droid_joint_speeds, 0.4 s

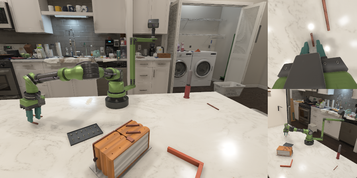R joints 60 73 -81 97 54 82 -15, -168 -459 37, -14 -12 -98, -31 95 -7, 28. Camera 634 -599 417, -59 74 -33, 78 62 0

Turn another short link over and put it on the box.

[0.03, 0.08, 0.04, -0.12, 0.05, -0.02, 0.10, 0.82]
